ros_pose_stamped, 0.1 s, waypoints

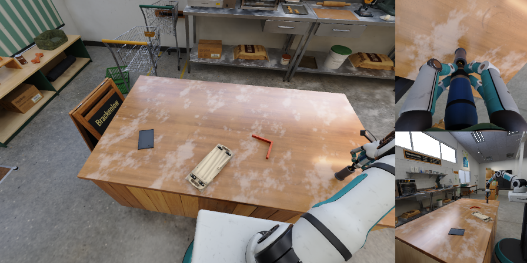R 524 -519 155, 0 0 -100, -55 -84 0, 29, tips 0 -25 146, 21 -6 146, 12 16 146, -12 18 146, -23 -8 146. Base. Camera 18 194 900, 61 9 -78, 15 -99 0
pose: {position: {x: 0.5237, y: -0.5186, z: 0.1554}, orientation: {x: 0.959, y: -0.285, z: -0.001, w: 0.001}}
gripper: {position: 0.0285}
thumb: {thumb_x: 0.0000, thumb_y: -0.0250, thumb_z: 0.1455}
index: {index_x: 0.0213, index_y: -0.0065, index_z: 0.1455}
middle: {middle_x: 0.0120, middle_y: 0.0164, middle_z: 0.1461}
ring: {ring_x: -0.0121, ring_y: 0.0178, ring_z: 0.1457}
little: {little_x: -0.0234, little_y: -0.0077, little_z: 0.1456}
base: {forward: 0.0000, left: 0.0000, turn_left: 0.000}

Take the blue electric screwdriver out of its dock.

pose: {position: {x: 0.5240, y: -0.5203, z: 0.2299}, orientation: {x: 0.959, y: -0.285, z: 0.003, w: -0.002}}
gripper: {position: 0.0141}
thumb: {thumb_x: 0.0000, thumb_y: 0.0042, thumb_z: 0.1264}
index: {index_x: -0.0166, index_y: 0.0047, index_z: 0.1145}
middle: {middle_x: -0.0120, middle_y: -0.0161, middle_z: 0.1129}
ring: {ring_x: 0.0107, ring_y: -0.0150, ring_z: 0.1138}
little: {little_x: 0.0146, little_y: 0.0048, little_z: 0.1155}
base: {forward: -0.0001, left: 0.0000, turn_left: 0.000}
